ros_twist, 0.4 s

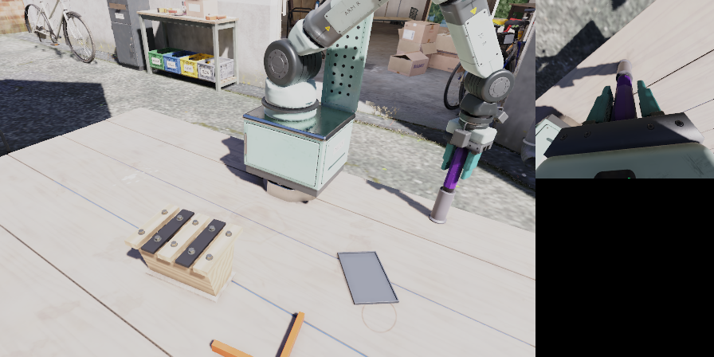R -83 421 163, 0 0 -100, 40 91 0, 43. Camera 817 419 596, -72 -45 -53, -55 84 2

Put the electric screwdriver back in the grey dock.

twist: {linear: {x: 0.000, y: 0.001, z: 0.013}, angular: {x: 0.00, y: 0.00, z: 0.00}}
gripper: {position: 0.045}
